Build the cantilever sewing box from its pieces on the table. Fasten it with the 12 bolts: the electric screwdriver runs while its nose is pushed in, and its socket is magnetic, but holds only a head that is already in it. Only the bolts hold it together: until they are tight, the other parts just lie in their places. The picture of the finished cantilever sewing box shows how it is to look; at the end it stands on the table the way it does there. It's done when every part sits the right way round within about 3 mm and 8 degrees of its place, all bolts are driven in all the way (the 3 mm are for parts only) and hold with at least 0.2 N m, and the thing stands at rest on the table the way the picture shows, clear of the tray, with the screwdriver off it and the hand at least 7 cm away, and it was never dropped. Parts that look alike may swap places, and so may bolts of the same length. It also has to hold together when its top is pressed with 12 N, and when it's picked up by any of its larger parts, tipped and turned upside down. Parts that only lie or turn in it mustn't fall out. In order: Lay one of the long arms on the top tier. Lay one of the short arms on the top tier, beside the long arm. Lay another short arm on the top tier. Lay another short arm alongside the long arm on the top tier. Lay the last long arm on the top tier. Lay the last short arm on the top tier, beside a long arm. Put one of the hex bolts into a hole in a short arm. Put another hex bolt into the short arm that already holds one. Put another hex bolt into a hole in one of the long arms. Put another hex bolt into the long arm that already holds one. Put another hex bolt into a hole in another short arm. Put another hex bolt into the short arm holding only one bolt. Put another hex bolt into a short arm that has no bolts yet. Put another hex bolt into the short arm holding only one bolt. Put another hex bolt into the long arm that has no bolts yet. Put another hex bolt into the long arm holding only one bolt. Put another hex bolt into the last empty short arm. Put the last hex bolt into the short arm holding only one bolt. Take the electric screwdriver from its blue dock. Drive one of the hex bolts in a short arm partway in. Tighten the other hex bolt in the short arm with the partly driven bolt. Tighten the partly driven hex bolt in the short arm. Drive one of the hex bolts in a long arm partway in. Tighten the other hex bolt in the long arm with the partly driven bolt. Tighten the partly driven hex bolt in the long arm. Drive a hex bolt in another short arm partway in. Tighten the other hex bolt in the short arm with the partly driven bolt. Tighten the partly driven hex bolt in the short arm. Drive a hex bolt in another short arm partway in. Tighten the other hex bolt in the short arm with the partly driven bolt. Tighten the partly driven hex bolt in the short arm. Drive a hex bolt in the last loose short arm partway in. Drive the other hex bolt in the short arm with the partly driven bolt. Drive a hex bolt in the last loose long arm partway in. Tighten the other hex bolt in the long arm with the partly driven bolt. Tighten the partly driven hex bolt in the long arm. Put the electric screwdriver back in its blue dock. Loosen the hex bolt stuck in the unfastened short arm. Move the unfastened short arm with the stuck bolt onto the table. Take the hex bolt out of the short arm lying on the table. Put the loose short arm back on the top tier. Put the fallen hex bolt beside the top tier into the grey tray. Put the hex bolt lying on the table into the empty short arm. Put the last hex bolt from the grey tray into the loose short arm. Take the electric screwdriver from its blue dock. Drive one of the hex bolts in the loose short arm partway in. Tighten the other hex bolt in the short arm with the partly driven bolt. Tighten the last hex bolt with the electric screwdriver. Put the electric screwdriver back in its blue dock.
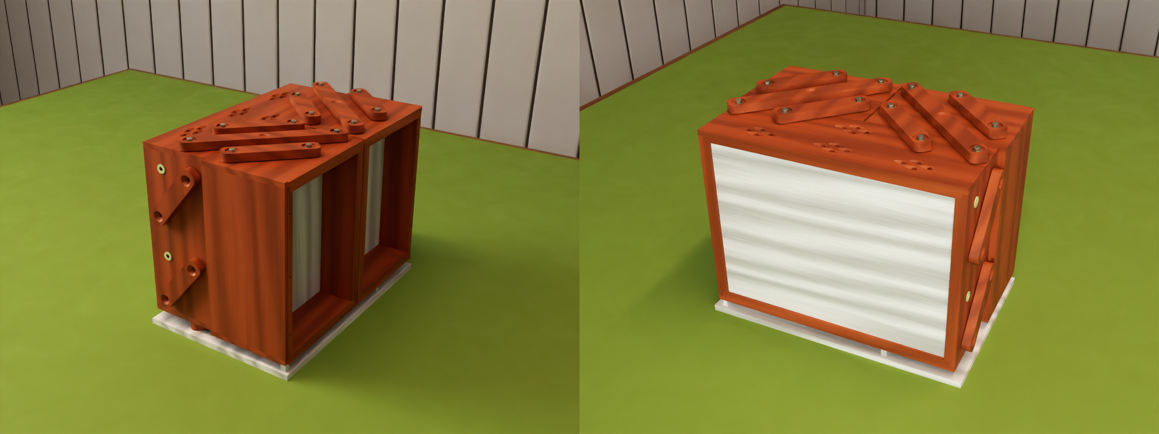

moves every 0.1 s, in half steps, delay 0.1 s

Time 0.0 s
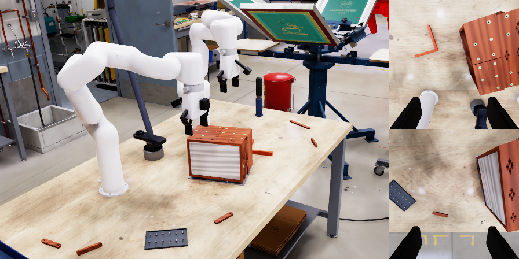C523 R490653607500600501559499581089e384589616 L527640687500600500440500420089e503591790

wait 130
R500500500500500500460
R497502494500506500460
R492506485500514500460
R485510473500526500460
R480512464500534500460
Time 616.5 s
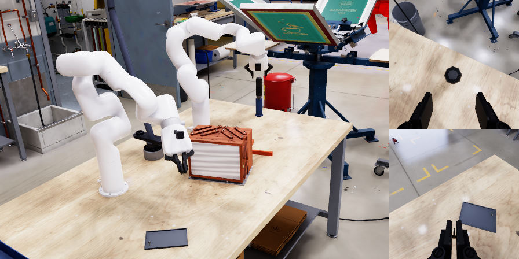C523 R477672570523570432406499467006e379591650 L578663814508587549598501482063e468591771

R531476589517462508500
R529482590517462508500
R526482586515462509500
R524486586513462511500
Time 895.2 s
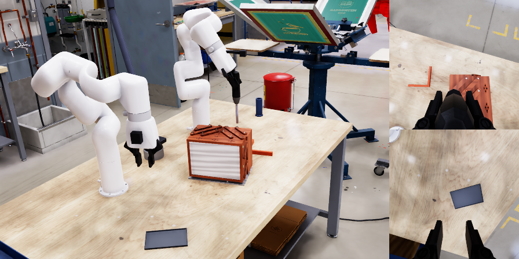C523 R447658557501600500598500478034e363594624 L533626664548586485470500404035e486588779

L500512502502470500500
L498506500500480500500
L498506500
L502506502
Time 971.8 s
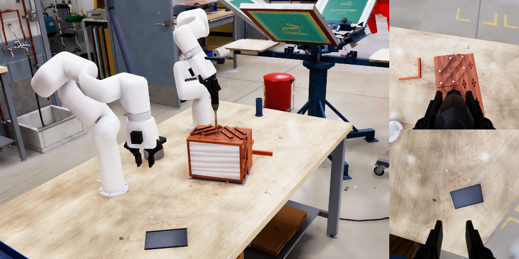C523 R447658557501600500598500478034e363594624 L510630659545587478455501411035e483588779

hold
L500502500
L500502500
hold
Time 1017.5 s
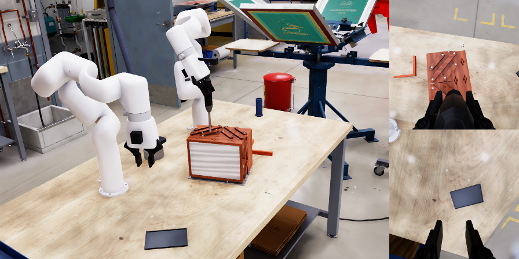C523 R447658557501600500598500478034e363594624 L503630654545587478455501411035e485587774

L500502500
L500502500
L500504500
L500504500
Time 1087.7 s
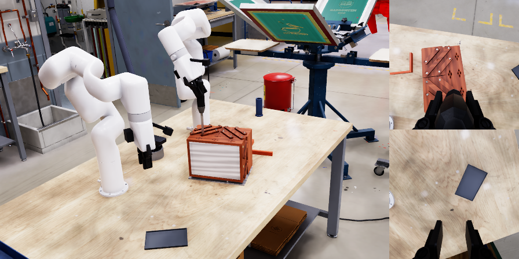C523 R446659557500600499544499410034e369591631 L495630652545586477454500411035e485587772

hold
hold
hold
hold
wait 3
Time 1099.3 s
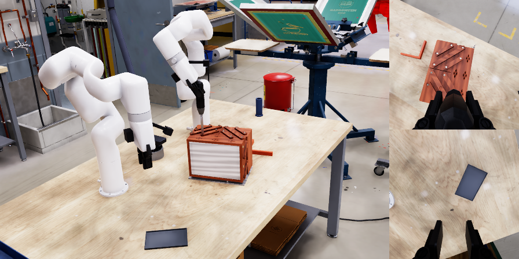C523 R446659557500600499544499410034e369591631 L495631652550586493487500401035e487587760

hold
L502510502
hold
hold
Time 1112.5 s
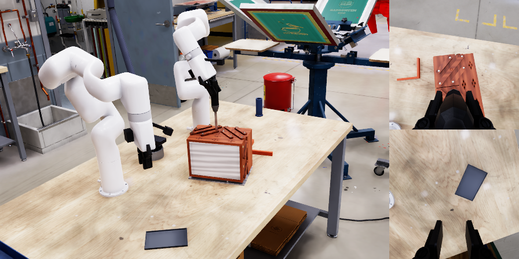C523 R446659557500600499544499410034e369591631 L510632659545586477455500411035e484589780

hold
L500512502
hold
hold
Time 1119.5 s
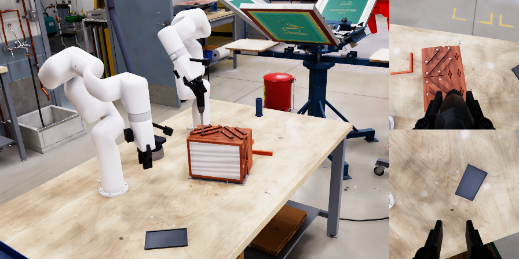C523 R446659557500600499544499410034e369591631 L495630652545586477454500411035e485587771

L498506500
L500504500
L500502500
L500502500
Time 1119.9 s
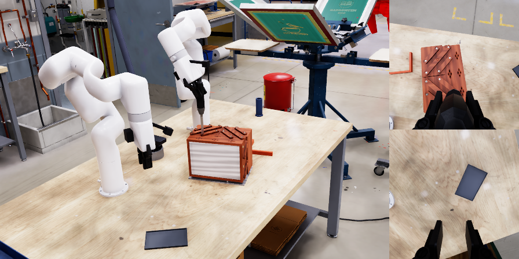C523 R446659557500600499544499410034e369591631 L495631652545586477454500411035e485587771

L500504500
L500506500
hold
hold
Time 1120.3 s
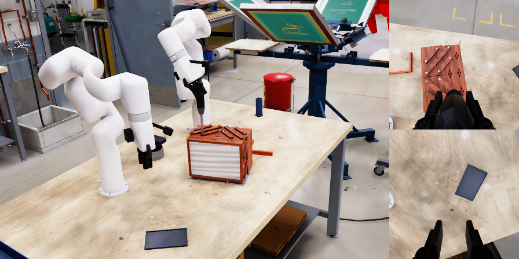C523 R446659557500600499544499410034e369591631 L495631652545586477454500411035e485587771

hold
L500502500
hold
hold
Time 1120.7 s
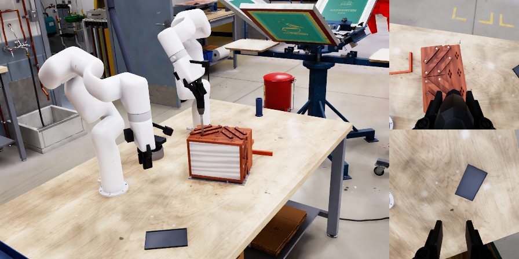C523 R446659557500600499544499410034e369591631 L495631652545586477454500411035e485587771

hold
hold
hold
hold
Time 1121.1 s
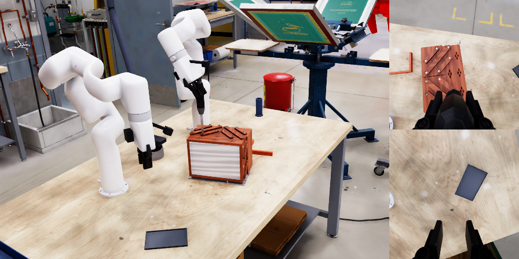C523 R446659557500600499544499410034e369591631 L495631652545586477454500411035e485587771

hold
hold
hold
hold
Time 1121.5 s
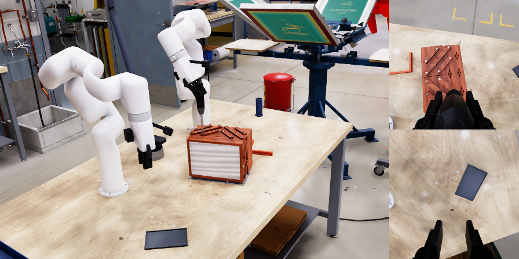C523 R446659557500600499544499410034e369591631 L495631652545586477454500411035e485587771

hold
hold
hold
L502502500
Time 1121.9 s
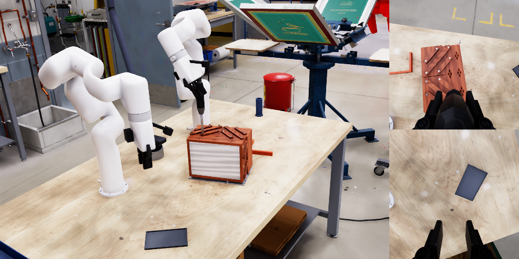C523 R446659557500600499544499410034e369591631 L495631652545586477454500411035e485587771

hold
hold
hold
L500500500
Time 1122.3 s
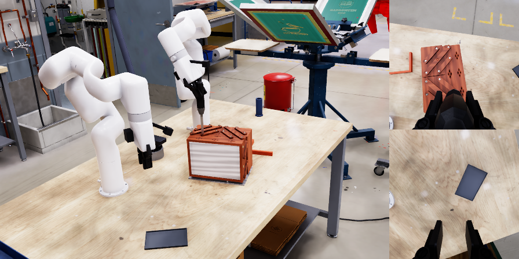C523 R446659557500600499544499410034e369591631 L495631652545586477454500411035e485587771

hold
hold
hold
hold
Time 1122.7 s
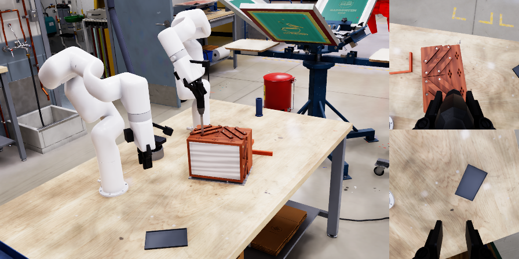C523 R446659557500600499544499410034e369591631 L495631652545586477454500411035e485587771

hold
hold
hold
L500504502
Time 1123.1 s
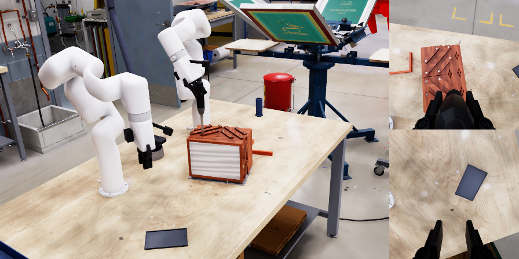C523 R446659557500600499544499410034e369591631 L495631652545586477454500411035e485587771

L500506502
L500510504
L502514502
L502514504
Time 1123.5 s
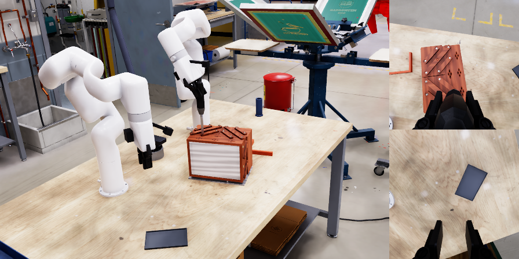C523 R446659557500600499544499410034e369591631 L495631652545586477454500411035e485587772

L502516502
hold
hold
hold
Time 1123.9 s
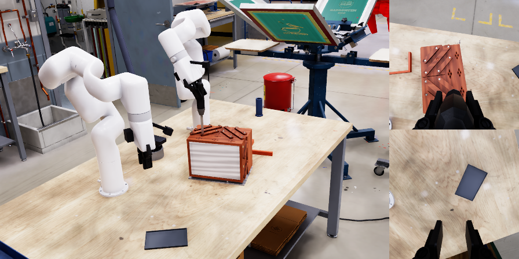C523 R446659557500600499544499410034e369591631 L495632653545586476454499411035e485587773

hold
hold
hold
hold
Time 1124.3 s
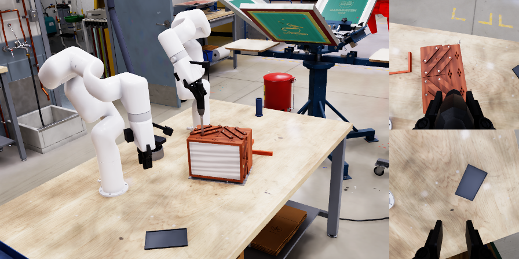C523 R446659557500600499544499410034e369591631 L495632653545586476454499411035e485587773

hold
hold
L502514502
hold
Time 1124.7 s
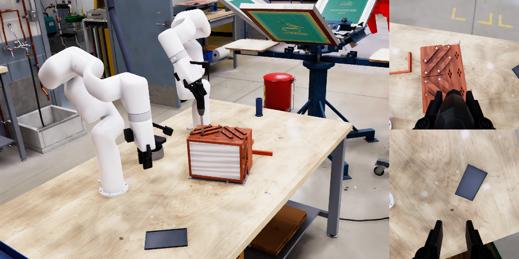C523 R446659557500600499544499410034e369591631 L495632653545586476454499411035e485587773

hold
hold
hold
hold
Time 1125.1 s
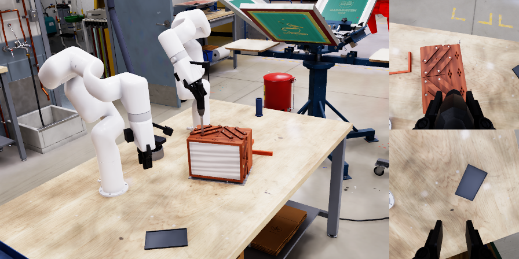C523 R446659557500600499544499410034e369591631 L495632653545586476454499411035e485587773

hold
L500512500
hold
hold
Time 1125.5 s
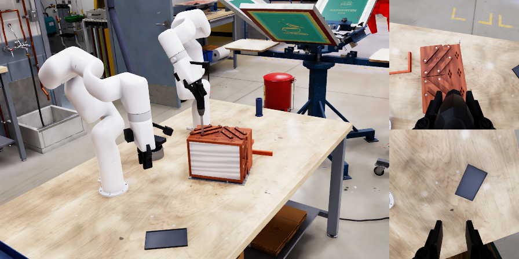C523 R446659557500600499544499410034e369591631 L495632653545586476454499411035e485587773

hold
hold
hold
L502506500
L502500500
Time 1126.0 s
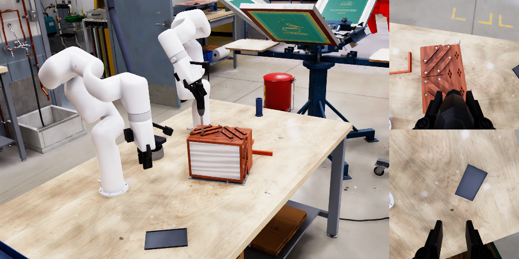C523 R446659557500600499544499410034e369591631 L495632652545586476454499411035e485587773

L502498498
L500498498
L500498498
hold
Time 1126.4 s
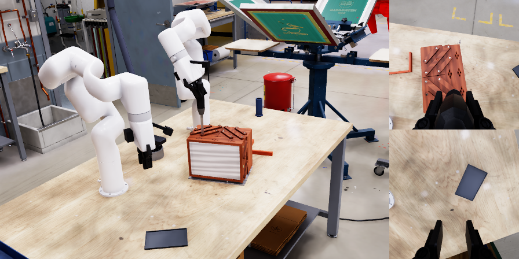C523 R446659557500600499544499410034e369591631 L495631652545586477454500411035e485587772

hold
hold
hold
hold
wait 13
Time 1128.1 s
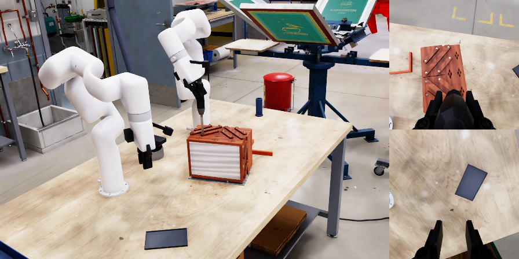C523 R446659557500600499544499410034e369591631 L495631652545586477454500411035e485587772

hold
hold
hold
hold
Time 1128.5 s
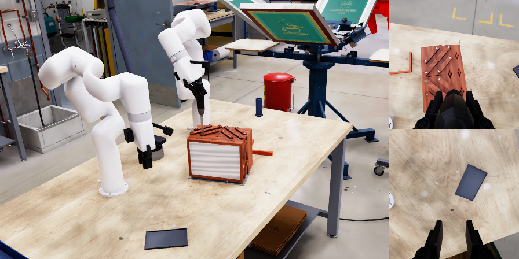C523 R446659557500600499544499410034e369591631 L495631652545586477454500411035e485587772

hold
hold
hold
hold
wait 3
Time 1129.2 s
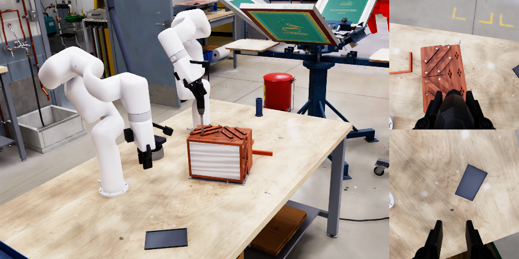C523 R446659557500600499544499410034e369591631 L495631652545586477454500411035e485587772

hold
hold
hold
hold
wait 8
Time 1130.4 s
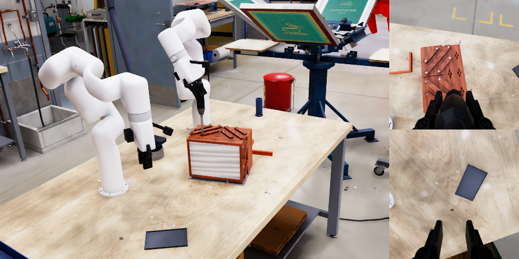C523 R446659557500600499544499410034e369591631 L495631652545586477454500411035e485587772

hold
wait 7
L500492500
L500482500
L502470504
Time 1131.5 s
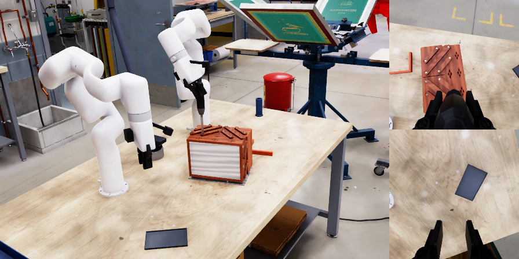C523 R446659557500600499544499410034e369591631 L495631652545586477454500411035e485587772

L503462510
L513472531
L523478554
L531484575500500500500
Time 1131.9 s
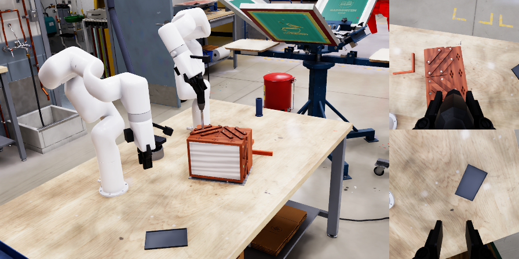C523 R446659557500600499544499410034e369591631 L496626655545586477454500411035e485587774

L530492584
L527496572
L519496556
L511500531
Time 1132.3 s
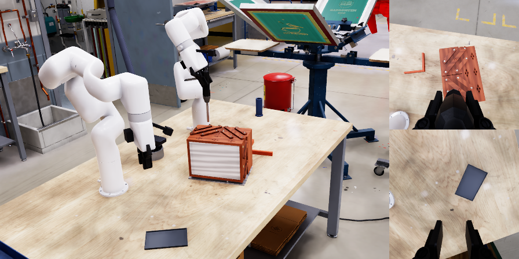C523 R446659557500600499544499410034e369591631 L502624670545586477454500411035e482591789

L505498514
hold
hold
hold
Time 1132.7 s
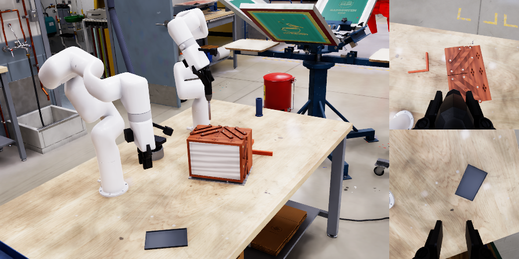C523 R446659557500600499544499410034e369591631 L504624674545586477454500411035e482593793

hold
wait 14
L498504500
L496510502
L494516503
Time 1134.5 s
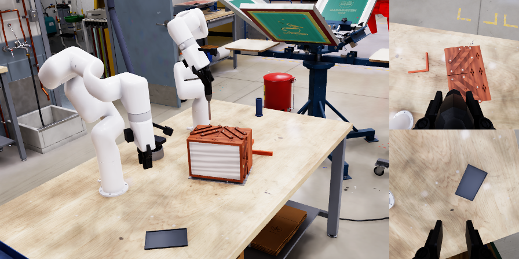C523 R446659557500600499544499410034e369591631 L504624674545586477454500411035e482593793

L494514503
L496514500
L498510500
L500508500
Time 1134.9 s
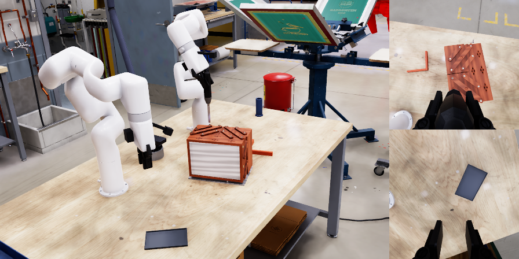C523 R446659557500600499544499410034e369591631 L503628674545586477454500411035e482593794

L500506502
L500506500
L500504500
L500504500
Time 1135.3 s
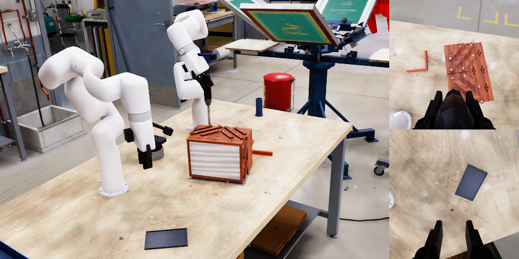C523 R446659557500600499544499410034e369591631 L503630675545586477454500411035e482593794

L500502500
L500504500
hold
L500506500
